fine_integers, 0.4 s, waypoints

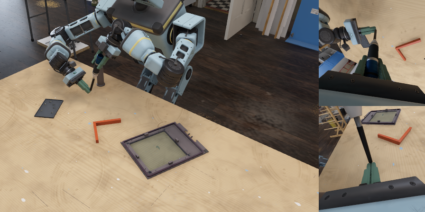R 472 -67 77, -14 81 -58, 99 17 0, 1. L 465 7 252, 48 -35 -81, 14 94 -32, 30. Base. Camera 1368 994 989, -66 -46 -59, -59 81 4
47235,-6711,7703,-14794,-17589,-7708,116,46490,668,25212,686,25788,-4810,2999,0,0,0

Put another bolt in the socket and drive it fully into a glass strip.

47202,-6746,7642,-14800,-17585,-7719,10,46508,806,25234,-3463,26292,-4026,9,0,-39,0
